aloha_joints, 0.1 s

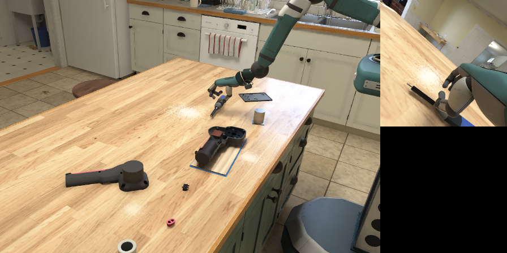R joints -17 62 98 -35 6, 670 201 62, 27 15 -95, 94 19 29, 4, tips 18 33 106, 18 61 108, 6 43 74. Torso joints 698. Base. Camera 85 1429 653, 44 -76 -47, -85 -52 4
[-0.289, 1.084, 1.716, -0.605, 0.112, 0.04, 0.018, 0.033, 0.106, 0.018, 0.061, 0.108, 0.006, 0.043, 0.074, 0.698, 0.000, 0.000, 0.000]

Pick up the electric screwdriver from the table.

[-0.214, 1.029, 1.644, -0.283, 0.040, 0.04, 0.018, 0.033, 0.106, 0.019, 0.061, 0.108, 0.006, 0.043, 0.074, 0.698, 0.000, 0.000, 0.000]
